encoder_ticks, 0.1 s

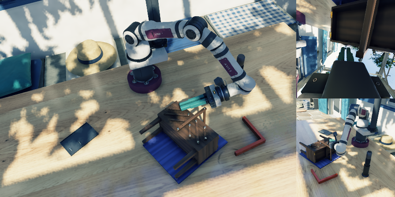R joints -43 65 75 -95 138 -80, 332 96 140, -11 -97 -22, 99 -10 -3, 6. Camera 971 -83 947, -67 5 -74, 24 96 -14
1559,2792,2898,970,3616,1136,6

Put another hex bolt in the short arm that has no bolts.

1559,2797,2895,973,3613,1140,0
